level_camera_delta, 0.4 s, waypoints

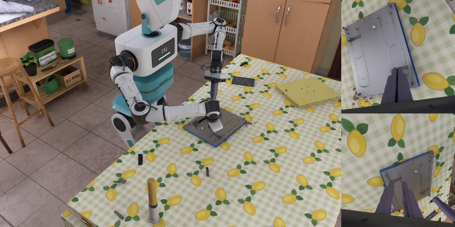R 185 1024 1209, 9 86 50, -40 -43 81, 20. L 230 1072 1519, -6 92 -38, -60 27 75, 2. Base. Camera 1153, -1 61 79, 100 2 0

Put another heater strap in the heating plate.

R511490579530544528500 L464486408471546480498 B500500500
